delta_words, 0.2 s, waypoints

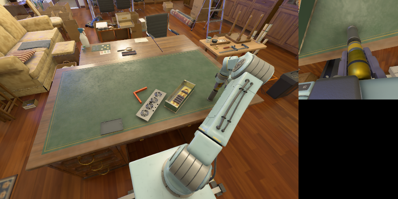R 489 609 640, -1 100 3, 97 1 23, 33. Base. Camera 1523, 0 76 65, 100 0 0

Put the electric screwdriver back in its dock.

R right 1 tipaway 0 close 33 B500501500
